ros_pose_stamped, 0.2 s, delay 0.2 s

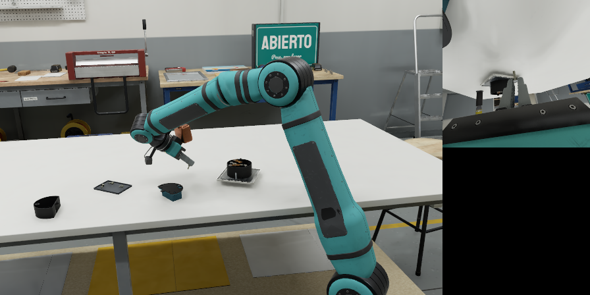R 614 406 79, 26 -68 -69, 92 39 -3, 8. Camera -814 509 607, 94 -15 -32, -16 -99 -2
pose: {position: {x: 0.6138, y: 0.4058, z: 0.0795}, orientation: {x: 0.504, y: 0.768, z: -0.231, w: 0.320}}
gripper: {position: 0.0083}

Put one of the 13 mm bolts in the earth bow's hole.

pose: {position: {x: 0.6220, y: 0.2963, z: 0.0977}, orientation: {x: 0.453, y: 0.702, z: -0.322, w: 0.445}}
gripper: {position: 0.0069}
